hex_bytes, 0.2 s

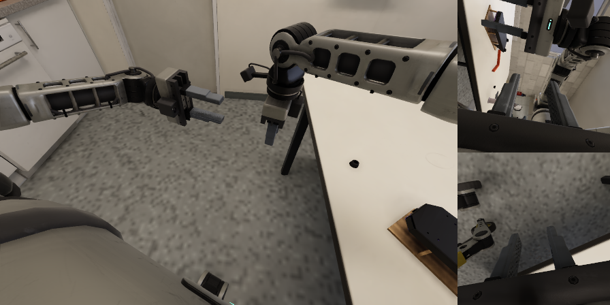R 109 348 352, 0 100 0, 40 0 92, 36. L -24 252 327, 92 0 -40, 0 -100 0, 38. Base. Head 27 50. Camera 489, 0 77 64, 100 0 0

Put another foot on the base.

7468178038047F2861AB48427FF89C7FF79E801A6F7E87FE810800800
